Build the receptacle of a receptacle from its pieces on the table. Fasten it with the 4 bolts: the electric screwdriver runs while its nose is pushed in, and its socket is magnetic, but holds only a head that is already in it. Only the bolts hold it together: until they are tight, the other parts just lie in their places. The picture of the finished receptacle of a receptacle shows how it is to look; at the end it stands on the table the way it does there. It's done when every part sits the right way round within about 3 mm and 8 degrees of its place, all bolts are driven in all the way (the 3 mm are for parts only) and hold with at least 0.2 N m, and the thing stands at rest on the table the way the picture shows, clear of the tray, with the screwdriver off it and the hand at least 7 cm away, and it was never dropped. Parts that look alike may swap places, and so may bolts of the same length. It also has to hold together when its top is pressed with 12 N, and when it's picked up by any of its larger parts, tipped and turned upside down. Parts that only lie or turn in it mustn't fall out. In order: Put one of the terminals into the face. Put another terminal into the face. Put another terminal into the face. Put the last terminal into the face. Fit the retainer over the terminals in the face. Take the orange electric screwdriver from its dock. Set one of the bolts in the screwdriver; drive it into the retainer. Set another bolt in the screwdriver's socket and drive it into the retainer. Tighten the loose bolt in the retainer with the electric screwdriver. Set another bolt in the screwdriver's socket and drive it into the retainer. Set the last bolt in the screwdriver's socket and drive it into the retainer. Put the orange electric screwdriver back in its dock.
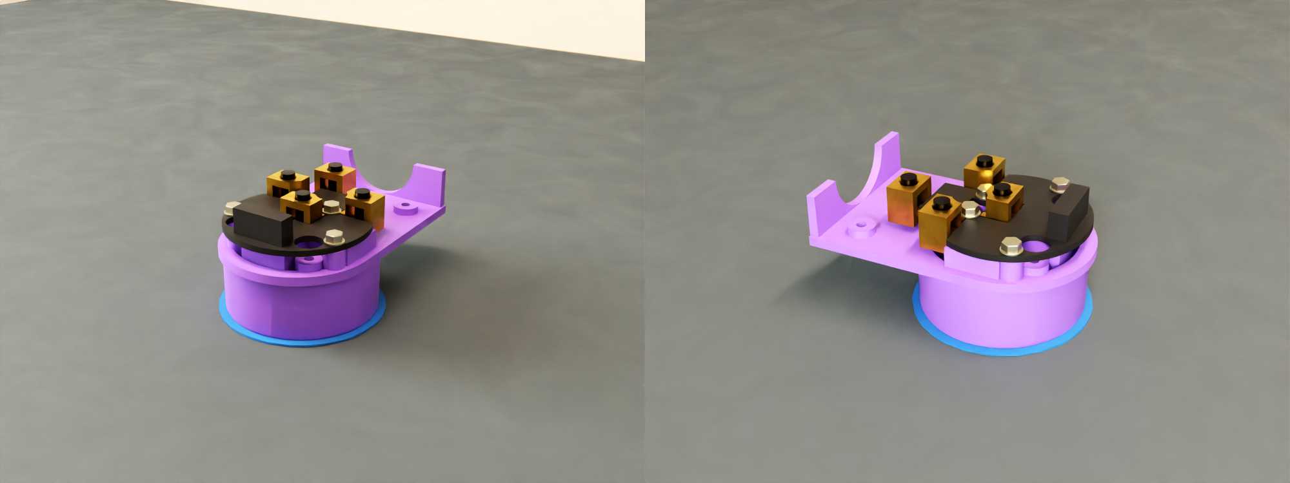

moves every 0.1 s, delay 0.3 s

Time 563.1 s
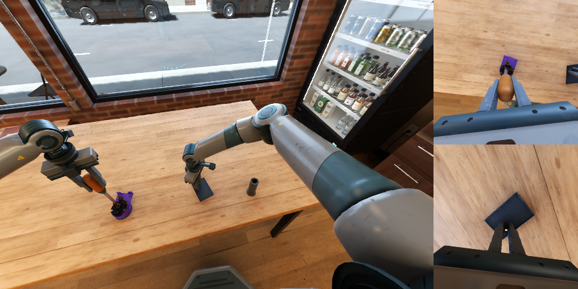C546 R476692359500600500465500406014e545576346 L387638330500600501588500548035e340577259

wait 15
R502497499
R502493499
R504489499
R511488498
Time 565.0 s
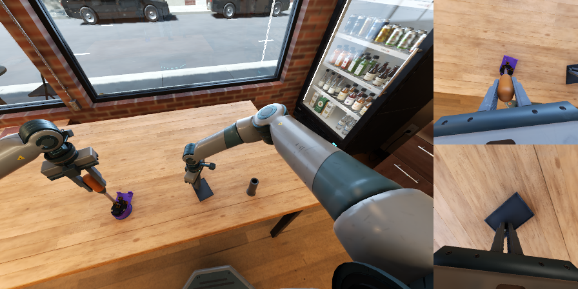C546 R476692359500600500465500406008e545576346 L387638330500600501588500548035e340577259

R517491497
R519497497
R516503497
R511508498
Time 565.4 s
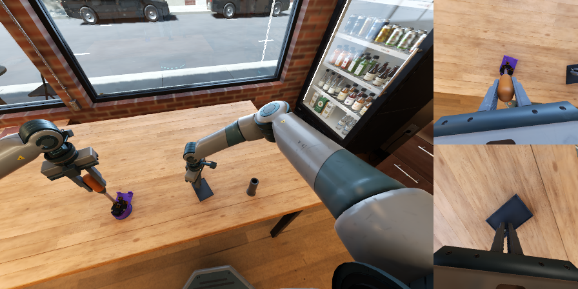C546 R478689359501600500465500406008e546574346 L387638330500600501588500548035e341577259

R506508499
hold
R501502499501500500514
R501500499501500500509
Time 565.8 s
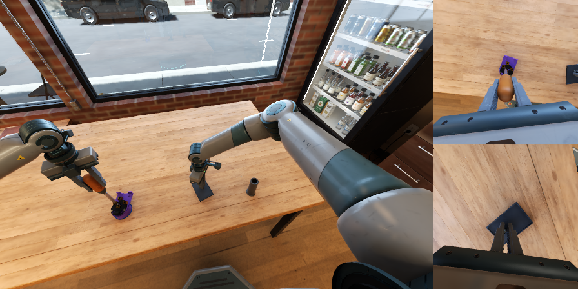C546 R482691358500600500465500406008e551573347 L387638330500600501588500548035e340577259

hold
R501499499
hold
hold
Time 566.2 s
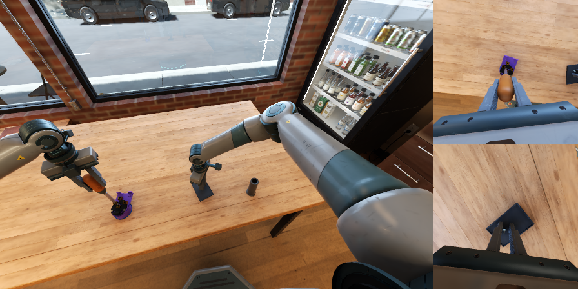C546 R483692358501600500465501406017e551574346 L387638330500600501588500548035e340577258

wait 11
R501497499
R501495499
R500488499
R499481500500498500500e499487503
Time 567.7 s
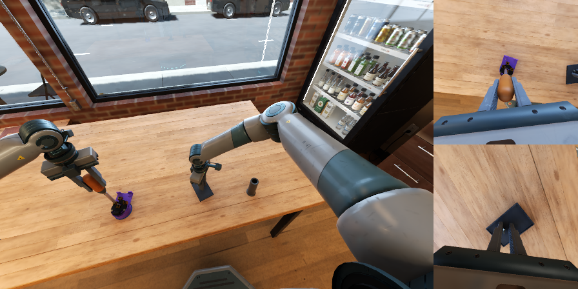C546 R482692358501600500465501406017e551574346 L387638330500600501588500548035e340577259

R495473501500496501497
R491466502499492500507
R487464503499491500500
R486467503499490500500
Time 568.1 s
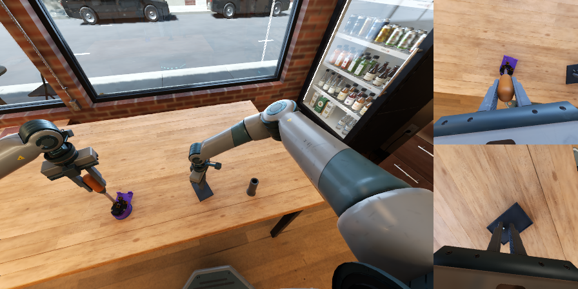C546 R482689358501600501466501406017e551572347 L387638330500600500588500548035e340577259

R489475502500492500500
hold
hold
R500497499500499500503
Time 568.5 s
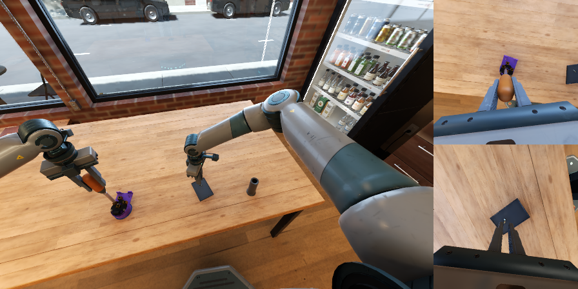C546 R478678359500600500474500403014e550565348 L387638330500600501588500548035e340577259

hold
R501499499500500501496
hold
hold
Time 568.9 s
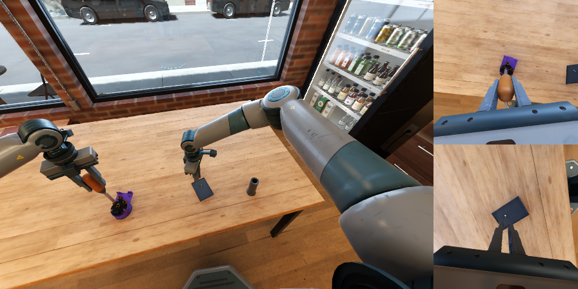C546 R477675360500600500478500402018e549563348 L387638330500600501588500548035e340577259

R501499499500500500500
hold
hold
hold
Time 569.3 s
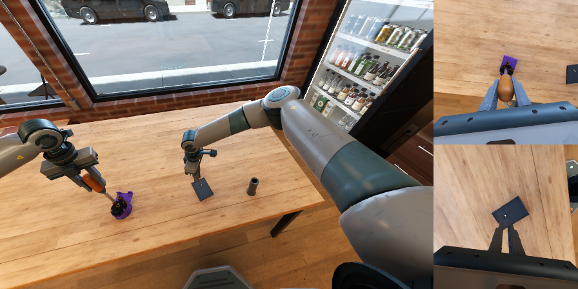C546 R477674360500600500479500402014e550563348 L387638330500600501588500548035e340577259

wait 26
R501501500500498500500e496500499
R501510500500493500500
R501521501500488500500
R501530500500486500500
